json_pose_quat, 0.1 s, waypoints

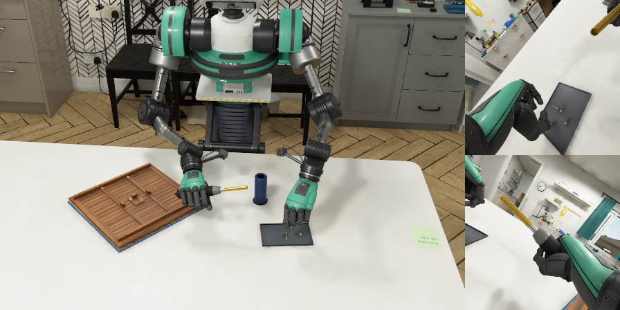R 653 -36 57, 54 20 -82, 82 9 56, 0, tips 36 65 102, 20 37 70, 5 35 71, -9 30 69, -21 29 68. L 673 225 57, -1 -1 -100, -91 41 0, 6, tips 18 -32 107, 18 -61 108, 6 -44 74, -10 -41 66, -21 -39 59. Base. Camera 1855 156 1027, -84 -7 -53, -9 100 0
{"right": {"position": [0.653, -0.036, 0.057], "rotation": [0.146, 0.620, 0.724, 0.264], "gripper": 0.000, "thumb": [0.036, 0.065, 0.102], "index": [0.020, 0.037, 0.070], "middle": [0.005, 0.035, 0.071], "ring": [-0.009, 0.030, 0.069], "little": [-0.021, 0.029, 0.068]}, "left": {"position": [0.673, 0.225, 0.057], "rotation": [0.005, 0.543, -0.840, 0.002], "gripper": 0.006, "thumb": [0.018, -0.032, 0.107], "index": [0.018, -0.061, 0.108], "middle": [0.006, -0.044, 0.074], "ring": [-0.010, -0.041, 0.066], "little": [-0.021, -0.039, 0.059]}, "base": [0.000, 0.000, 0.000]}

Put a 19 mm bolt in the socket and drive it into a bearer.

{"right": {"position": [0.618, -0.106, 0.060], "rotation": [0.187, 0.694, 0.669, 0.192], "thumb": [0.034, 0.072, 0.098], "index": [0.020, 0.044, 0.052], "middle": [0.005, 0.044, 0.052], "ring": [-0.011, 0.041, 0.046], "little": [-0.023, 0.040, 0.045]}, "left": {"position": [0.682, 0.220, 0.043], "rotation": [0.006, 0.442, -0.897, 0.000], "index": [0.018, -0.062, 0.108], "middle": [0.006, -0.044, 0.075]}}
